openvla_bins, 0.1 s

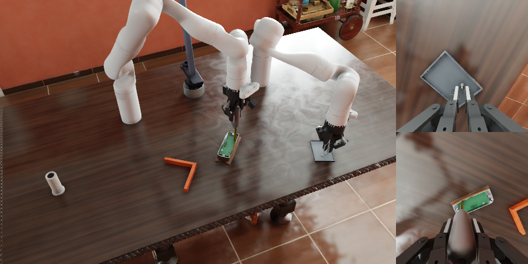R 146 -69 1430, 5 71 70, -72 51 -47, 35. L 513 57 1453, 4 71 70, 69 49 -53, 10. Camera 1132, -4 -71 -70

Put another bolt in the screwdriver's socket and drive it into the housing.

128 128 128 128 128 128 76 128 128 128 128 128 128 30
